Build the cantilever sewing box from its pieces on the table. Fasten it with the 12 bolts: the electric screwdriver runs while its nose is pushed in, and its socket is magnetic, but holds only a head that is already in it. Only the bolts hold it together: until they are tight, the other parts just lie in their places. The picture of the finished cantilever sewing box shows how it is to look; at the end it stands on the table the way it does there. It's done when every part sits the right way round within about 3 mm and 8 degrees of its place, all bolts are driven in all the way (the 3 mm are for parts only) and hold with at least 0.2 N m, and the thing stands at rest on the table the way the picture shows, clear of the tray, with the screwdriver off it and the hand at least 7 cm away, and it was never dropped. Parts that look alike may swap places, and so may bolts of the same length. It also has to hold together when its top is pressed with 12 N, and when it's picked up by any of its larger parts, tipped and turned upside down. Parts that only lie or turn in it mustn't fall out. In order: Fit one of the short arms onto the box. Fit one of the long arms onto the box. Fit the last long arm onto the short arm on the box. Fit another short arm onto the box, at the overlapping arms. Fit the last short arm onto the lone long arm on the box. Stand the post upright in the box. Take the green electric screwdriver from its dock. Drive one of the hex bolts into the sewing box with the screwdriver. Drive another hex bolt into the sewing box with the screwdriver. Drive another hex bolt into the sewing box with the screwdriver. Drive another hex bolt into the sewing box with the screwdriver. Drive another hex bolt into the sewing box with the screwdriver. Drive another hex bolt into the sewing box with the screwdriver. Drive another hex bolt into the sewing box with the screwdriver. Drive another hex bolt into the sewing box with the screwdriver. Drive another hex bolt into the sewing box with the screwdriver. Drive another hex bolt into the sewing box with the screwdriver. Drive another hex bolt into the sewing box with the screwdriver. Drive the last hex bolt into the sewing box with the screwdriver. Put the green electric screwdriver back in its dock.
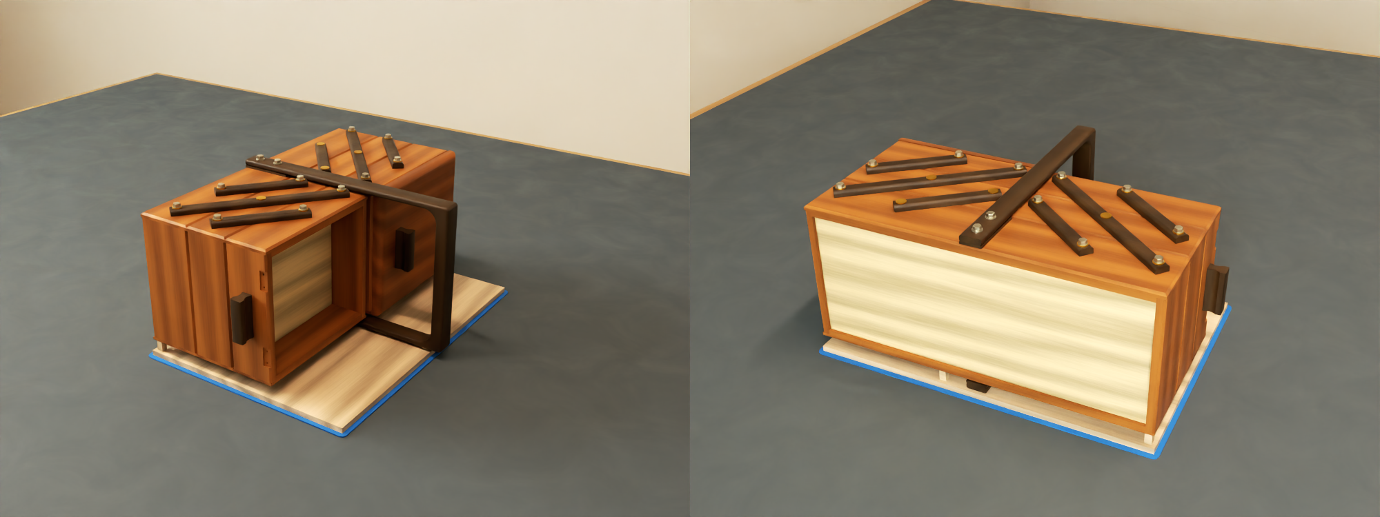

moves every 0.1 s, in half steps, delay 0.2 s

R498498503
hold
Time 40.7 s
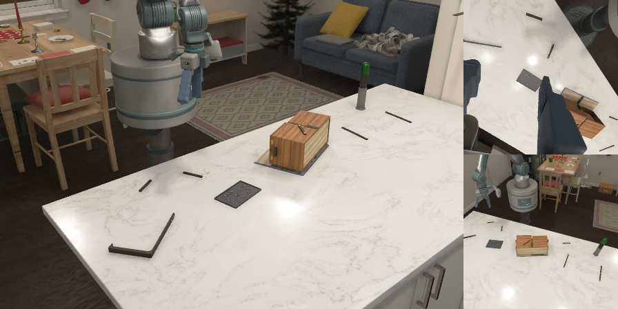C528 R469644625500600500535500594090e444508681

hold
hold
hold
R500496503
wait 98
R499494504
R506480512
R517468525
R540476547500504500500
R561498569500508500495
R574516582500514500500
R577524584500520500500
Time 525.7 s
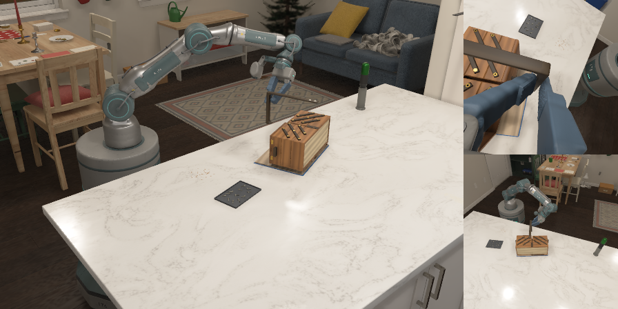C528 R534680695464574444415498553009e465619714

hold
hold
R497496500501500498500
hold
hold
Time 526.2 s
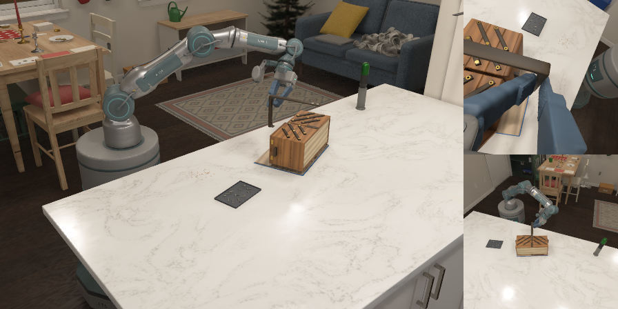C528 R535683696464574443415499552009e466621715

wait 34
R497506498
R495522496
R495542496
R491556498
R491562498
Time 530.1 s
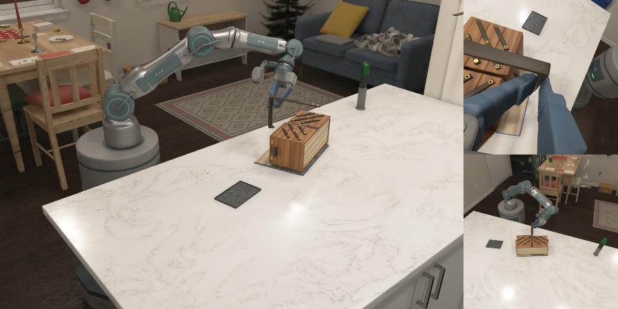C528 R535686696464574444415499552009e466621715

R491560498500498497500
R494550498
R494536501
R496522502
hold
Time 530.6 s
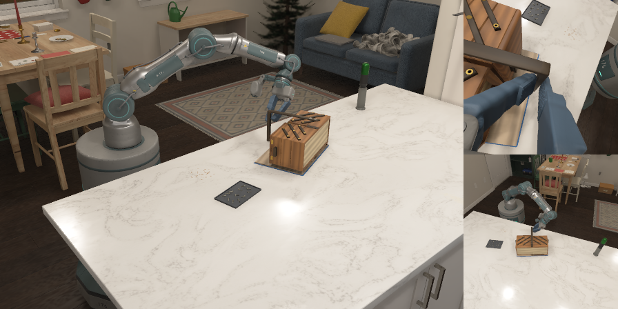C528 R534701696465574443414500552009e468623716

hold
hold
hold
hold
hold
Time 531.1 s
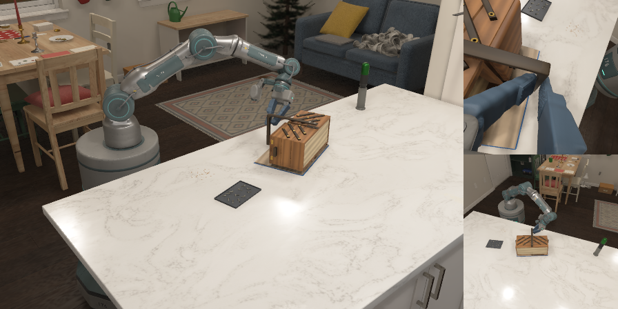C528 R534703696466575443414500552009e468623716

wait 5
R498500499
R498504499
R498506499
R498506499
R498504499500502497500
R497504500
R496504499
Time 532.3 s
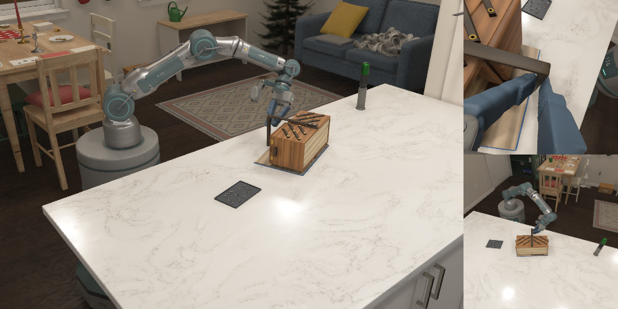C528 R534705696466575443415500552009e468624716

R496504499498500499500
hold
R497502500
hold
hold
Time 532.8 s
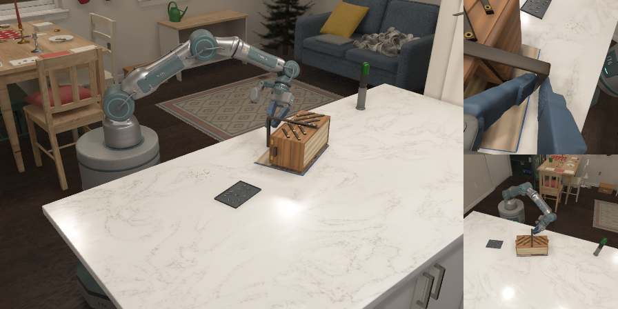C528 R534706696466574442415502552009e468624716

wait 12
R500498497
R500496497
R501496496502500501500
R502496497
R502496497502502501500
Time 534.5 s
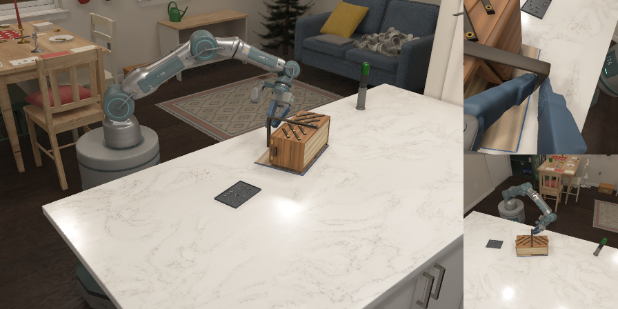C528 R534705696466574443415501552009e469625716

R500496497
hold
R500496497500498500500
R500498497500496500500
hold
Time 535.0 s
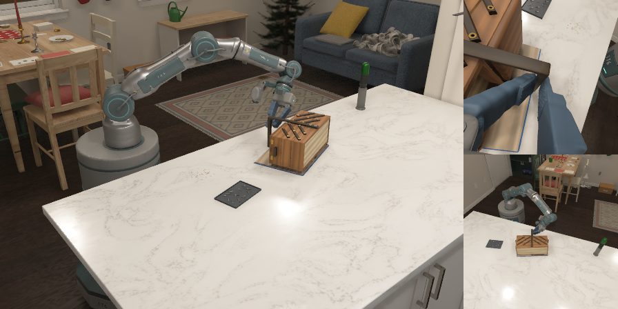C528 R535705696465575443415500553009e469626716

hold
R498496499500502500500
hold
R498496499500502500500
hold
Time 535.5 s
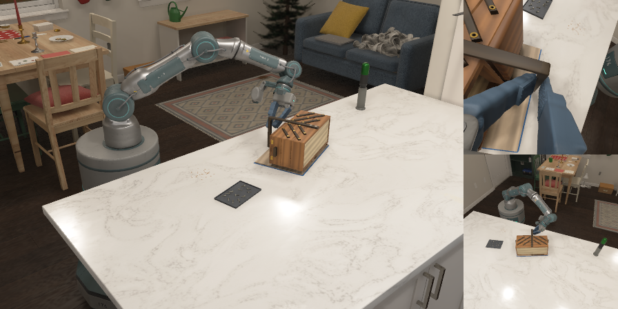C528 R535705695464574443415499553009e470626715

R500498497502500501500
R498498496502496501500
hold
hold
R500496500500502500500
hold
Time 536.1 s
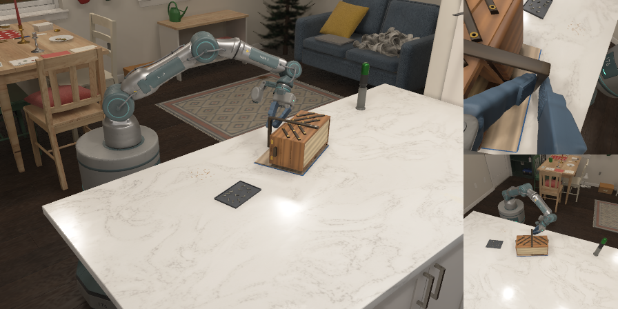C528 R535705695465575444414499552009e469626715

R500498497
R501500496502500501500
hold
R500500497
R500502497500498500500
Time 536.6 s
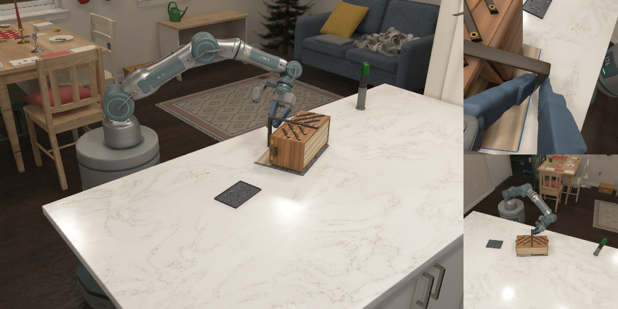C528 R535705695464575444415498553009e470627715

hold
hold
hold
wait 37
R500502497502500501518
hold
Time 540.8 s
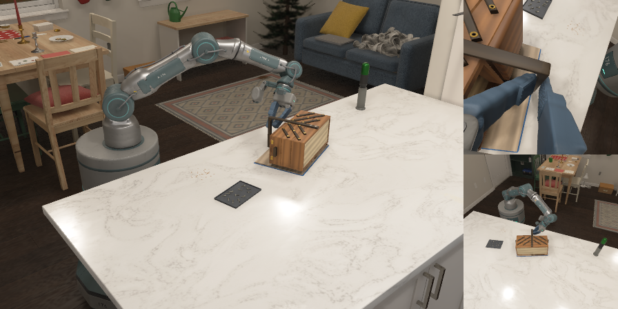C528 R535705695464574444415498552009e470627715

hold
hold
R500500497
R496500499
R492500501
R490500503
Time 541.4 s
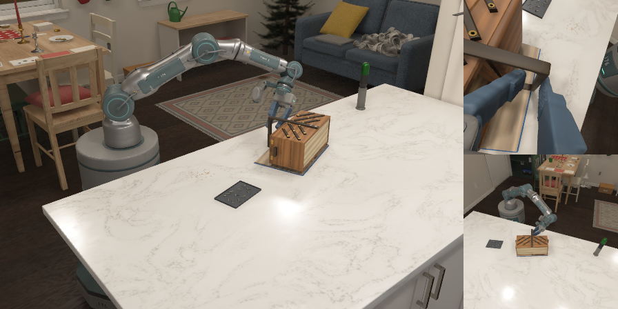C528 R535706696463574444415498553028e470627715

R492496504
R498484506
R505470511
R510456520
R514446525
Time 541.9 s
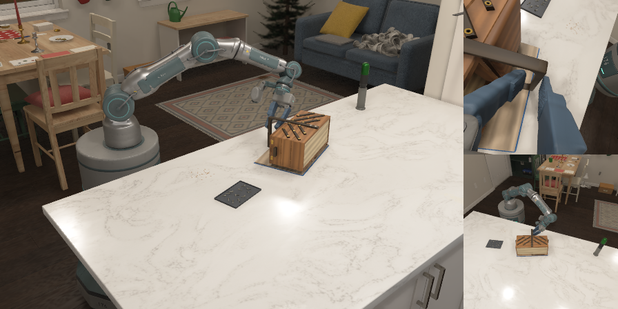C528 R534705697463574444415498552028e469626716

R509458519
R502480507
hold
R497498498
hold
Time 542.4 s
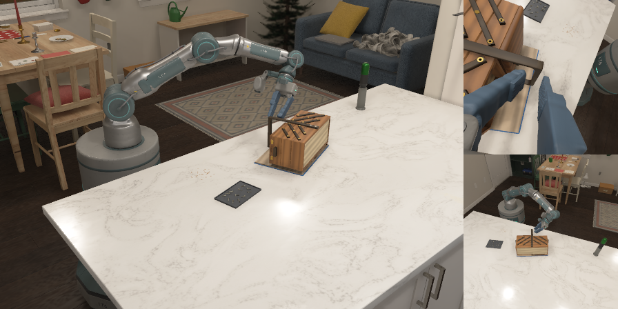C528 R537696701464575444415498552028e470628718

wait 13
R498496499
R498482499501496498500
R500464497505494496500
R504454495510486493500
R510458493517478490500
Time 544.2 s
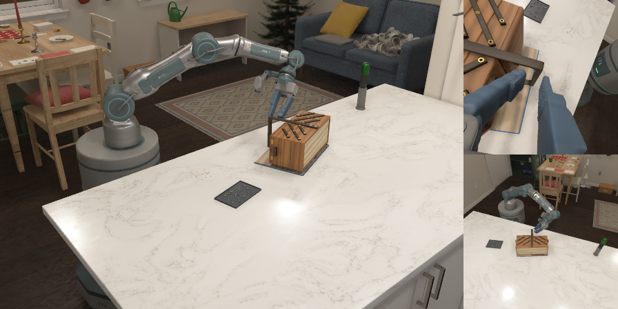C528 R537695701465575444414498551028e468625717

R520464490524470488500
R527462487529466487500
R533462482534462488500
R535466479535458489500
R541470475537458490500
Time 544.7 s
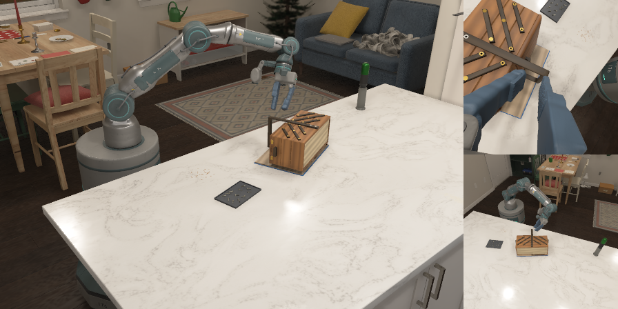C528 R542685699483587454405498530028e460612712

R541472475538458493500
R542476476538460496500
R539478477536462499500
R534484478532466501500
R531490478528470503500
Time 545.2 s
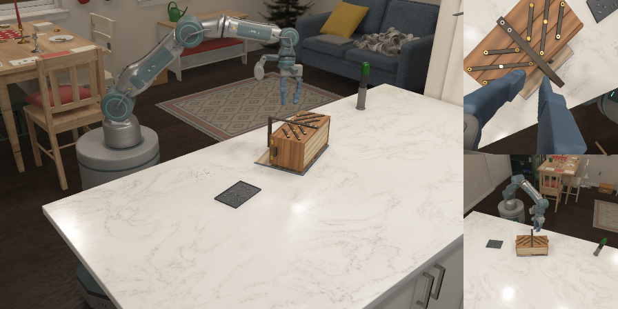C528 R553679693500598481400499493028e459609701

R526502482520478503500
R521516485512486501500
R510514490504494501500
hold
hold
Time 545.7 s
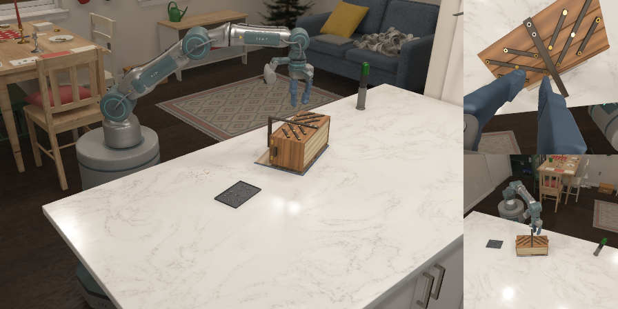C528 R560680688500600499404500473028e466618694

R497498500
hold
hold
hold
hold
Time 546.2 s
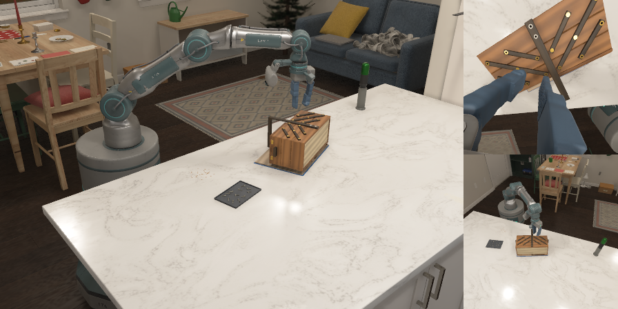C528 R561680688500600500404499473028e466619694

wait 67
R495492496
R493472492501504498500
R489458482501510496500
R479464465500524497500
R472484450500536500540
R473498445500548503540
R473502448502556501540
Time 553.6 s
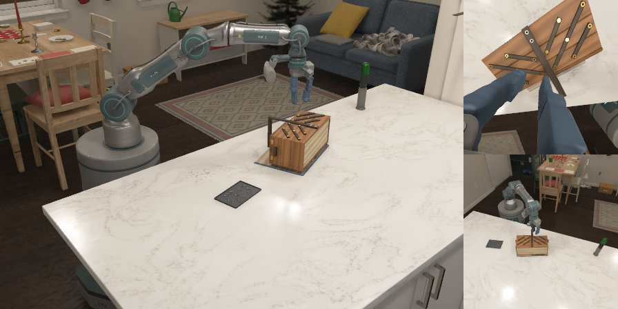C528 R558674683501600499401501484028e462614692

R474506451502562501529
R473506453500564500500
R477510453499564502500
R478510456499562502500
R479512455500562500500
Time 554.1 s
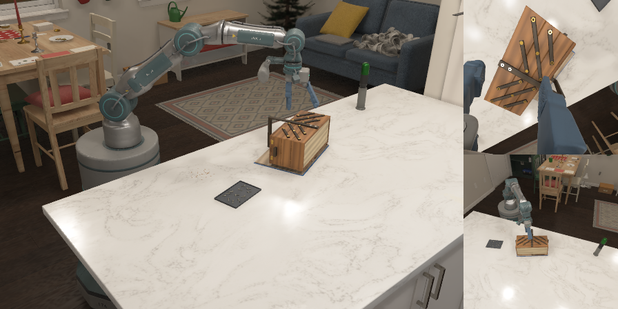C528 R552676671500600500406500535085e458610686

R478512456500564500500
R475512457500564500500
R476514458498562499500
R476514458498562499500
R478514456500564500500
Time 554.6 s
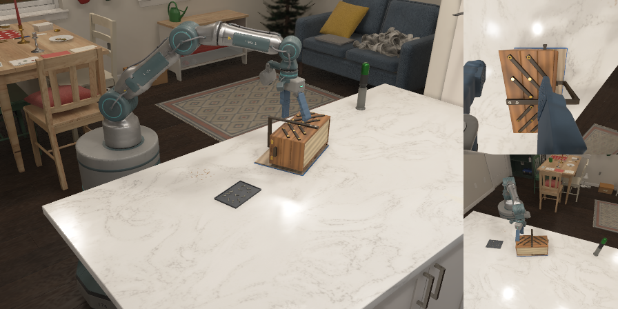C528 R547680660499600500439500579085e455608682

R479514457500564500500
R479514457498562499500
R478514462498562499500
R477514461500564497500
R478514459500564497500
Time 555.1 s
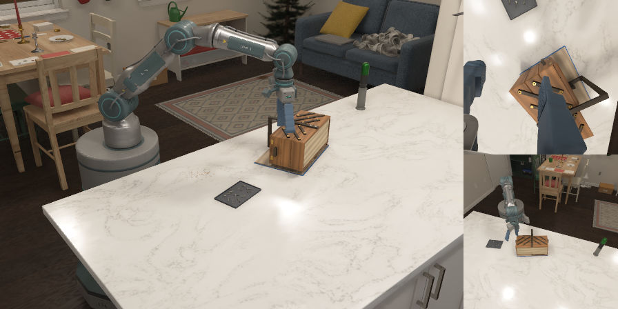C528 R543684649499600499491501600085e452606677

R476514458500562497500
R476516458500562500500
R477516461500564500500
R478518459500564497500
R478516462500562497500
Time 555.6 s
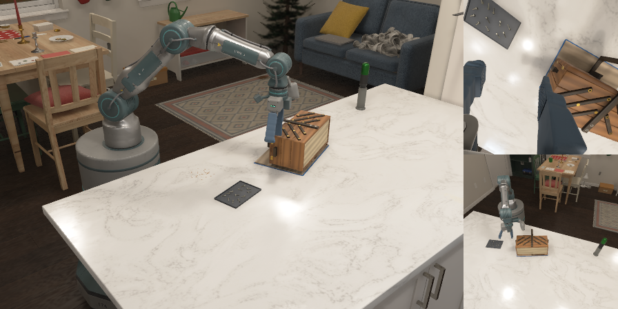C528 R537688639500600499545501589085e450606673

R477518461500562497500
R481520461500562500500
R482522460500564500500
R483522463500564497500
R482522464500564497500
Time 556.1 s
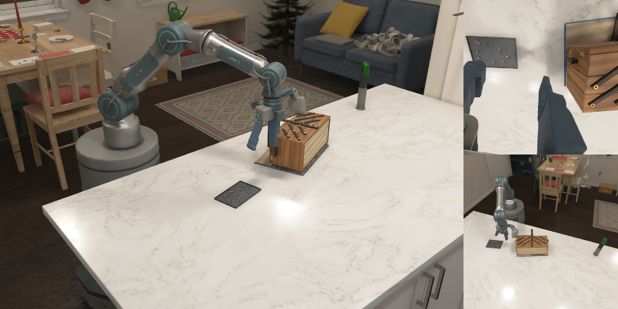C528 R533694628501600499586500551085e448606668

R479520465500562497500
R480524466500562497500
R479526467501562498500
R482528467501564498500
R482530464500562500500
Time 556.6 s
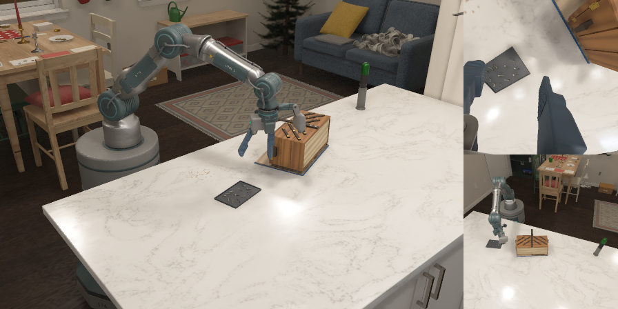C528 R528700619502600499600498498085e447607663

R482534464500560500500
R482538467500554500500
R482548470502546501500
R483554475503534502500
R489556487502518504500
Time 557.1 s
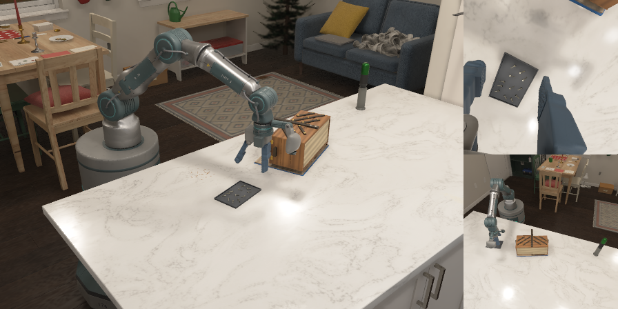C528 R524710610501600499585498448085e448611658

R494546495500508503500
R499526502
hold
hold
hold
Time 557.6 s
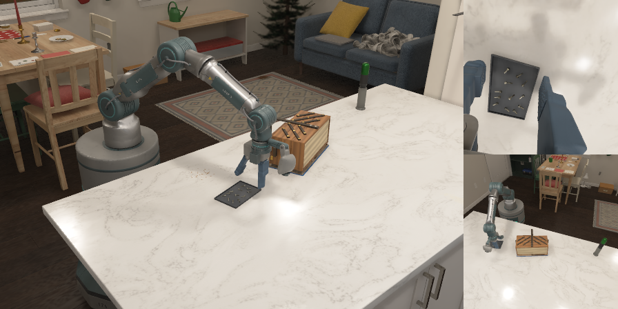C528 R523721607499600500578501437085e450616655

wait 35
R498498503
R498502503
R499506504
R498510503500498500500
R498510503
R499508502
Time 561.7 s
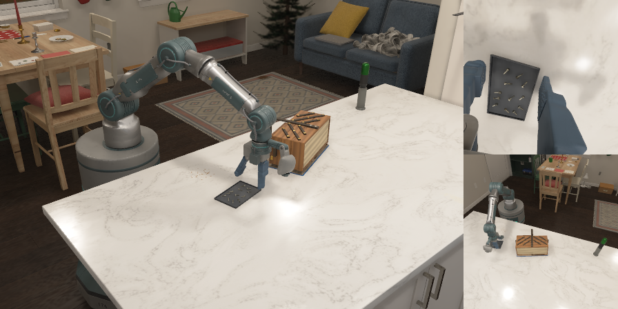C528 R523722607499600500578501438085e451616655

R500506503
R499506502
R498508503
R498508503
R498506503
